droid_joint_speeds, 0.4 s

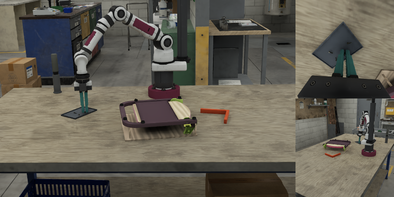R joints 56 52 88 -4 45 -83, 277 -373 16, 8 2 -100, -18 98 0, 6. Camera 2108 45 635, -95 -6 -29, -5 100 -3

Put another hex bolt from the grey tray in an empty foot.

[-0.02, -0.09, 0.00, -0.07, 0.12, 0.04, 1.00]
